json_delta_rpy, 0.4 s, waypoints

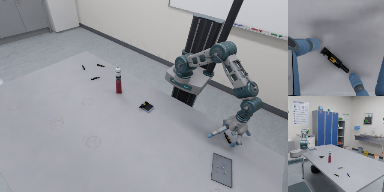R 366 477 20, 0 0 -100, -72 -69 0, 84, tips 0 -51 157, 124 0 138, 0 52 157, -124 0 138. Base. Camera 1121 371 785, -61 -42 -67, -61 79 7

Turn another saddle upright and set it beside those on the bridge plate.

{"arm": {"position": {"x": -0.1, "y": 0.5, "z": -2.4}, "rotation": {"roll": -0.2, "pitch": 0.5, "yaw": 0.0}, "grip": 0.51, "thumb": {"thumb_x": 0.0, "thumb_y": 2.4, "thumb_z": 0.0}, "index": {"index_x": -1.0, "index_y": 0.0, "index_z": 1.0}, "middle": {"middle_x": 0.0, "middle_y": -2.9, "middle_z": 0.0}}}
